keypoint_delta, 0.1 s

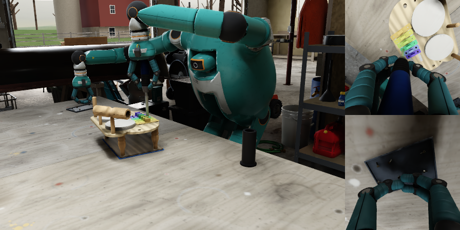R -468 356 1557, -1 100 1, 84 0 54, 0, tips 0 -5 128, 12 5 130, -12 5 130. L -97 178 1044, 5 100 2, -99 5 14, 17, tips 0 18 145, 12 -18 146, -12 -15 147. Base. Camera 383, -1 26 96, 100 3 0

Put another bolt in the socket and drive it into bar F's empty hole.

R500497500502500498502500499t500502499i500499500m500500500 L500498500515500498485502502t500474487i500527486m500517493 B500500500
